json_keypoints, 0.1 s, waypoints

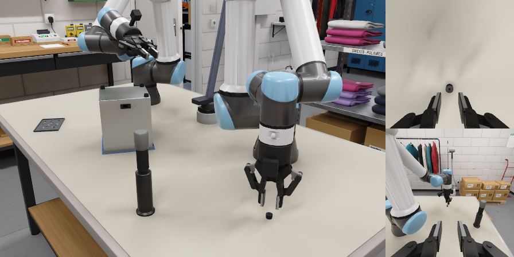R 379 155 1106, 0 94 -33, 100 1 1, 27. L 356 648 818, 0 0 -100, -50 87 0, 30. Camera 964 1124 1275, -58 -74 -35, -79 62 0
{"right": {"points": [379.1, 41.7, 1146.1, 355.0, 154.7, 1105.9, 402.3, 155.0, 1106.2]}, "left": {"points": [356.1, 647.9, 938.3, 343.5, 669.4, 818.3, 368.3, 626.0, 818.4]}}

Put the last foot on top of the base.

{"right": {"points": [379.0, 41.9, 1146.5, 355.2, 154.7, 1105.7, 402.6, 154.8, 1105.9]}, "left": {"points": [356.1, 647.7, 936.3, 343.9, 669.6, 816.4, 368.0, 625.8, 816.3]}}
